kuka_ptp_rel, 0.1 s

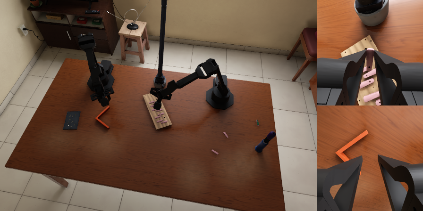R joints 27 -6 113 5 74 -6, 328 -311 142, -5 7 -100, -53 84 8, 27. L joints 62 24 90 39 72 -139, 161 21 89, -55 -26 -80, 0 95 -31, 12. Camera 1114 200 1395, -54 -10 -83, -18 98 -1

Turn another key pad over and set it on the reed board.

R: PTP_REL {A1 -0.13, A2 -0.29, A3 0.00, A4 -1.43, A5 0.05, A6 1.09}
L: PTP_REL {A1 1.80, A2 0.41, A3 -1.51, A4 -4.51, A5 0.26, A6 -2.58}
L: GRIP(1.7)
